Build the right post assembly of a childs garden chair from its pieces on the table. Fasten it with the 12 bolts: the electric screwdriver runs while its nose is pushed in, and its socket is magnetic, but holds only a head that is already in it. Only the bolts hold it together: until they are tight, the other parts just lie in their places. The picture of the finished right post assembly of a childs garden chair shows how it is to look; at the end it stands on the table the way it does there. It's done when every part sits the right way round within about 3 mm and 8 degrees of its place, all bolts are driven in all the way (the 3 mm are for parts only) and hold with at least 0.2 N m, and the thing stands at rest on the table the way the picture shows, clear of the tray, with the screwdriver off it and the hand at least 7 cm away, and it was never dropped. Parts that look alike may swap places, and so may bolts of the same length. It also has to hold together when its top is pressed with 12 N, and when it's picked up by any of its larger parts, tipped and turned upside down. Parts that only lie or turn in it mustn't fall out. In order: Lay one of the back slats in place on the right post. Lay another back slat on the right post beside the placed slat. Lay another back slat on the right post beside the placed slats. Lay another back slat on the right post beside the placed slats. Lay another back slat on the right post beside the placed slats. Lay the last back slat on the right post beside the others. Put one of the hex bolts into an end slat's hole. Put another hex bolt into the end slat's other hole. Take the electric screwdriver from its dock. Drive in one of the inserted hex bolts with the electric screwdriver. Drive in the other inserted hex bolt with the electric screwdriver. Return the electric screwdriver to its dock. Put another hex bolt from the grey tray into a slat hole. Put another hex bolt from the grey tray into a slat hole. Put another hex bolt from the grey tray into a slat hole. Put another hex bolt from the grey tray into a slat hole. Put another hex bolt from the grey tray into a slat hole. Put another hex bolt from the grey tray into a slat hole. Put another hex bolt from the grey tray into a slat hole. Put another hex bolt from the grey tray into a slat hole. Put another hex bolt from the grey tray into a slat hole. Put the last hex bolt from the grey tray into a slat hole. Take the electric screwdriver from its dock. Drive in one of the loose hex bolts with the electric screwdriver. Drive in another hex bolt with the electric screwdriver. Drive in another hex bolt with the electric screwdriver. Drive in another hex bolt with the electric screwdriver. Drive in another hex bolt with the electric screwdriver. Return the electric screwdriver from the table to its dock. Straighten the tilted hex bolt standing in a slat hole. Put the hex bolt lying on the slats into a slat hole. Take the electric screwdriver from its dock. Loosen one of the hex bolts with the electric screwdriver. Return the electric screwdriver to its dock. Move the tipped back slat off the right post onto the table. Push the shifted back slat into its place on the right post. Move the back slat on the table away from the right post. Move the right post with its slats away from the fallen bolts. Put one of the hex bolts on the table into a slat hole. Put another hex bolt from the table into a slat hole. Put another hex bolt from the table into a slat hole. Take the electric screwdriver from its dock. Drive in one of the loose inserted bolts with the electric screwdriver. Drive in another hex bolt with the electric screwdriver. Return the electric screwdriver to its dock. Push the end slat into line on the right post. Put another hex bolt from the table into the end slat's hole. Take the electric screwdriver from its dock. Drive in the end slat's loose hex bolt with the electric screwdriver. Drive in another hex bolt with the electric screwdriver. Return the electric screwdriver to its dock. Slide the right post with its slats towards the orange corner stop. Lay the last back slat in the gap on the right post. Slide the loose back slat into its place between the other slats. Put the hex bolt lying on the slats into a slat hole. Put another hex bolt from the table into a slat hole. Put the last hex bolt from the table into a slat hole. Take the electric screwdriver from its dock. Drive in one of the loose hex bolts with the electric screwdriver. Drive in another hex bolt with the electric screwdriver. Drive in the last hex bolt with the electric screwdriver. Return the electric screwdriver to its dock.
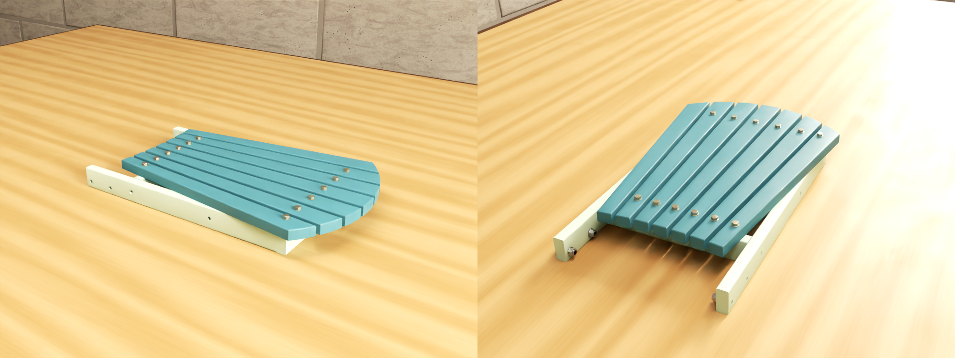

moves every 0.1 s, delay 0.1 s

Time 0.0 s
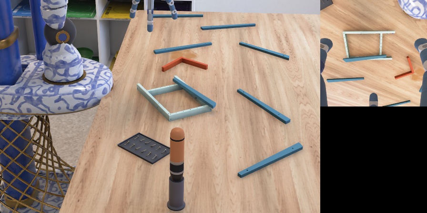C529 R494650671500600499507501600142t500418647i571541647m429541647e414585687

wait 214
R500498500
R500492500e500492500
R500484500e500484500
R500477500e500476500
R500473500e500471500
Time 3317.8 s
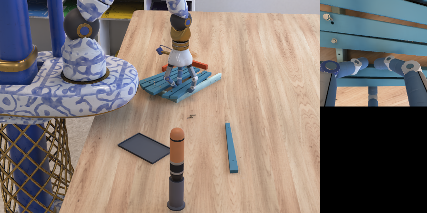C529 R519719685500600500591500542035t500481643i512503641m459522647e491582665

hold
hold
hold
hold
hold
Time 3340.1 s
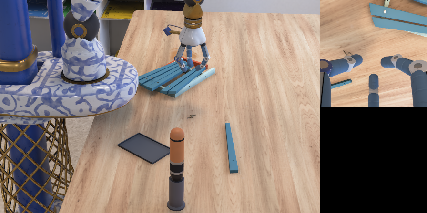C529 R529691661499600501578501562051t500464646i528516645m472516646e474570647

R516501449499493500500t500501501i502501501m497501501
R518501448499492499500
R518500448499492499500t500501500
R517500448499493500500
R516500448499493500500
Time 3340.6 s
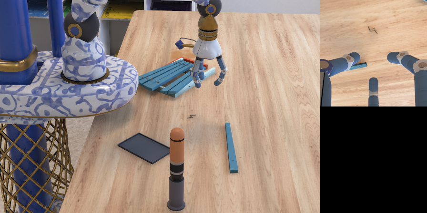C529 R540691634499600500569501572054t500465646i530517646m469517647e480574636

R517501447500493499500
R516501450500493499500
R515501454499494500500
R513501459499494500500
R512501463499495499500
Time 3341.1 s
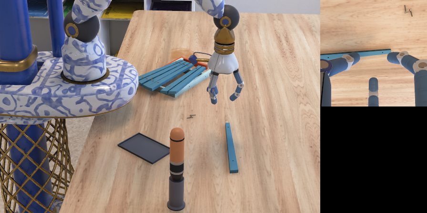C529 R549692610498600500560501580054t500465646i530517646m469517647e486580624

R511500467500495499500
R509500472500496499500
R508500476499497499500
R506500480499497500500
R504500487
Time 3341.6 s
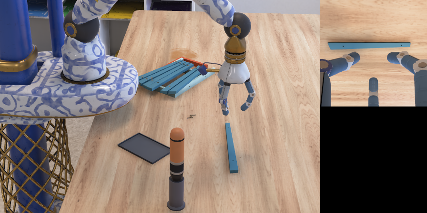C529 R554692596499600500554501584054t500465646i530517646m469517647e489586617

R502500494
hold
hold
R500500500
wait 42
R499500501 B501499500
R499500503 B501498500
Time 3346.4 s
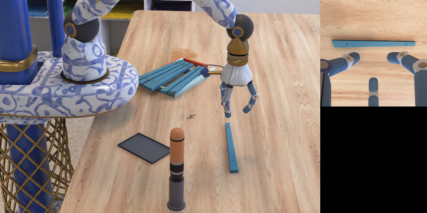C529 R555692594499600500553501585054t500465646i530517646m469517647e490586616

R498500505 B502496500
R497499507 B503494500
R497499508 B505492500
R497500509 B505491500
R495500510 B506490500
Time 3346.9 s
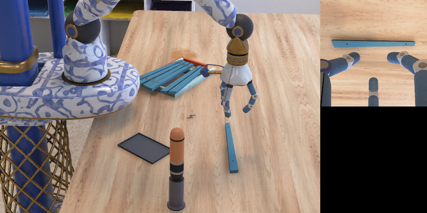C529 R555692595499600499553501585054t500465646i530517646m469517647e490585615

R494500512 B507489500
R494500513 B508488500
R494500514 B508487500
R493499515 B508486500
R494499515 B508486500
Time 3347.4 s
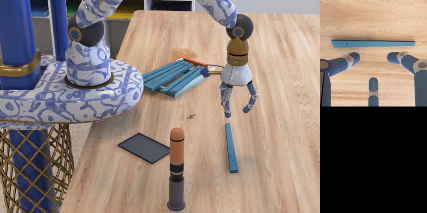C529 R555692595499600499553501585054t500465646i530517646m469517647e491582612

R494500515 B508486500
R493500516 B509485500
R493500515 B509485500
R494500515 B508486500
R493499515 B508487500
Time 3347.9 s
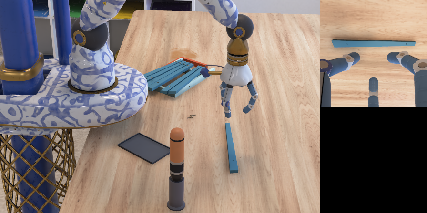C529 R555692594499600499553501585054t500465646i530517646m469517647e493579608

R493499514 B508487500
R495500512 B508487500
R495500512 B507489500
R495500511 B506490500
R496500510 B505491500
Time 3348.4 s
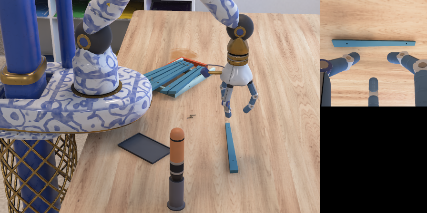C529 R555692595499600499553501585054t500465646i530517646m469517647e494577604

R497500506 B504493500
R497500505 B503495500
R498499505 B502496500
R499499503
hold
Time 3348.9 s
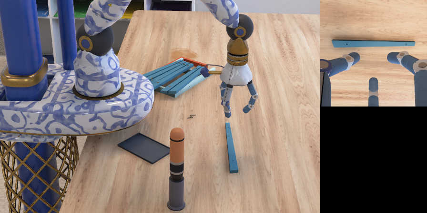C529 R555692594499600499553501585054t500465646i530517646m469517647e495576602

hold
hold
hold
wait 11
R499500499
hold
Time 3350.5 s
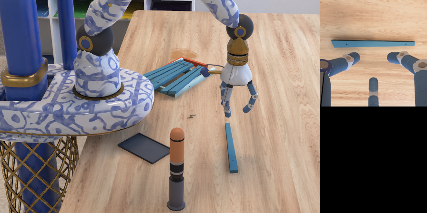C529 R555692595499600499553501585054t500465646i530517646m469517647e494576602

hold
hold
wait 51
R500506500500500499500
R499515500500501499500
R498526500
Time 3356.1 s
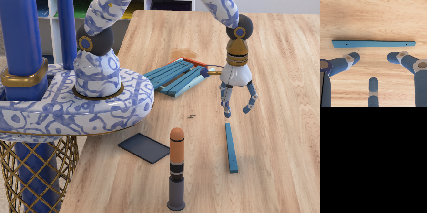C529 R555693594500600500553501585054t500465646i530517646m469517647e495576602

R498533499500501499500
R498536499
R498535500500501499500
R499532500
R499528501
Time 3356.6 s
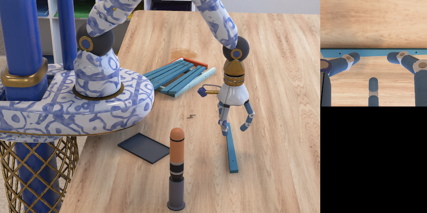C529 R554710594500600500555500584054t500465646i530517646m469517647e503583599

R499524500
R499520500
R500516500
R500512500
R500507500
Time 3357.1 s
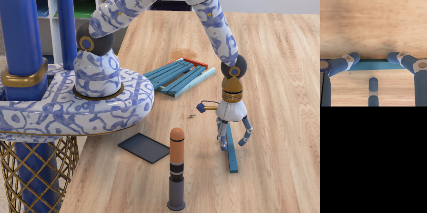C529 R554722594501600500555500584054t500465646i530517646m469517647e511590598

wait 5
Ri500501501
R500501500
R500502500
hold
Ri501501501
hold
hold
hold
hold
Rt500503500i497499500m503498500
Rt500509500i492496500m508496500
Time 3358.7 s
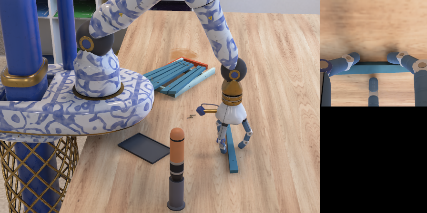C529 R554723594501600500555500584054t500465646i530517646m469517647e512591597

Rt500511500i490494500m510494500
Rt500512500i490494500m511494500
Rt500507500i490494500m509495500
Rt500503499i496497498m504498498
Rt500503499i497498499m504498498
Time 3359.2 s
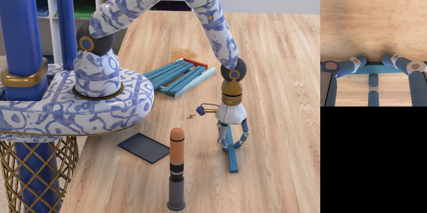C529 R554723594501600500555500584028t500478647i520511647m481511647e512591598

Rt500505499i496499499m505497498
hold
R501502500500500499500m505496498
Rm504496498
hold
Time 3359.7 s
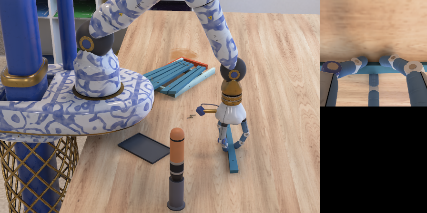C529 R554724594501600499555500584026t500479646i518510646m481511647e512591598

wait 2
R501501500i497501499m504496498
hold
R500499500
R500498500i497499499m505497498
R499494502
R499488504
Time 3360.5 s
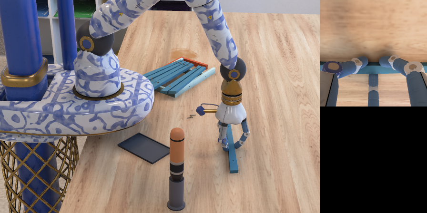C529 R554723594501600499555500584025t500480646i517510646m481511647e511590598

R497479508
R495470511
R493465519500498500500
R490464528500493501500
R487471537500485501500
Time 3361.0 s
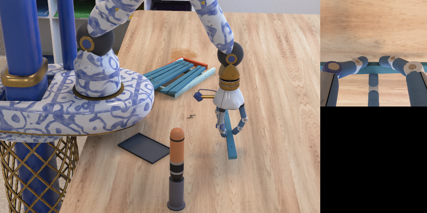C529 R551709601502600499553500585025t500480646i517509646m481511647e501579604

R485480545500475501500
R484490549500468501500
R483496551500465501500
R483499550500465500500
R483500550500465500500
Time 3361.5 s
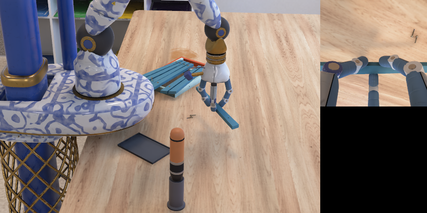C529 R542702622501600499512501599025t500480646i517509646m481511647e494574611

R483500550500465501500
R484499550500466501500
R484499550500466501500
R482500550501466501500
R482501550501465501500i497501499
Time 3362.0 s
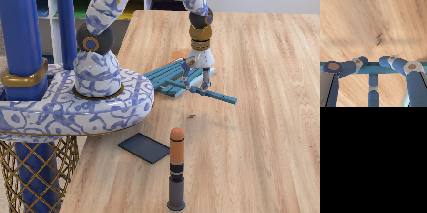C529 R532702647501600499451502587024t500481646i517509646m481511647e493573619

R482500550501466500500
R483500550500466500500
R483499550500466500500
R483499550501465501500
R482499550501466501500
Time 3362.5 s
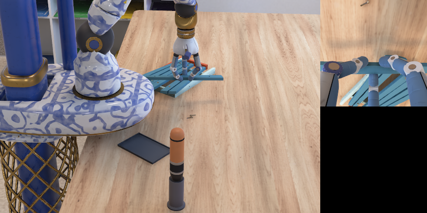C529 R521702673501600499409502542024t500481646i517509646m481511647e497575629

R482500550501466500500
R482500550500466500500
R483500547500468500500
R485500543501471500500
R487501539501473500500
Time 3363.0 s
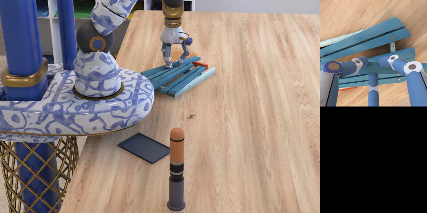C529 R510702700501600499403501477024t500481646i517509646m481511647e504584643

R488502535501475501500
R490503530501481501500
R491504526501489500500
R492507520
R495510514
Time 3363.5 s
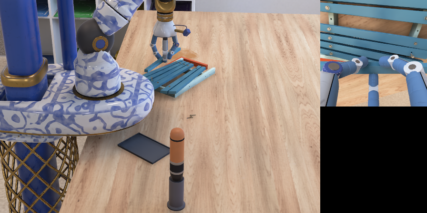C529 R503704716500600500416500446024t500481646i517509646m481511647e507592653

R498509508
hold
hold
hold
R500500499500499500500m506497498
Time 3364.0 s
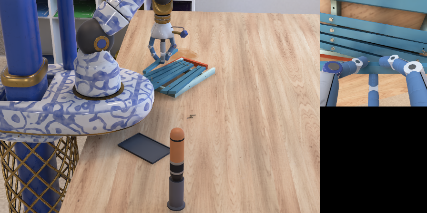C529 R502707719500600500416500446024t500481646i517509646m481511647e508594655

hold
hold
R499499500
hold
hold
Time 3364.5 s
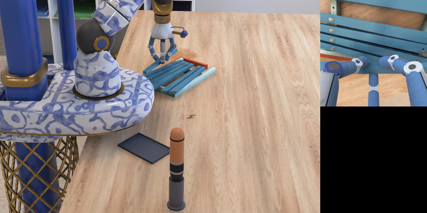C529 R502707719500600500416500445024t500481646i517509646m481511647e508594655

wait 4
Rt500501499
hold
Rm506496497
hold
Ri498502500
hold
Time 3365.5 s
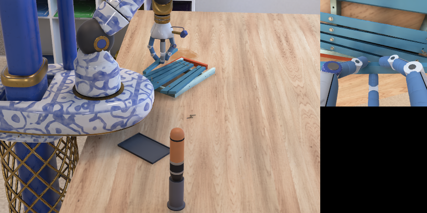C529 R502707719500600500416500445024t500480646i517509646m481511647e508594655

hold
Ri498501499
hold
hold
hold
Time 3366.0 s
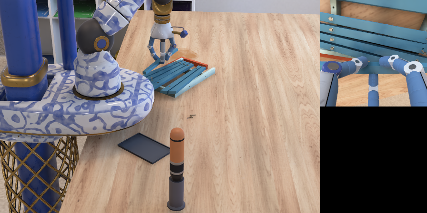C529 R502707719500600500416500445024t500480646i517510645m481511647e508594655

hold
Ri498501500
hold
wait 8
Rt500501500
Rm506497497
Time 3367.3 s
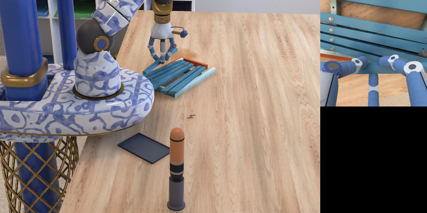C529 R502707719500600500416500445024t500480646i517510646m481511647e508594655

hold
hold
hold
hold
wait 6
R500502500
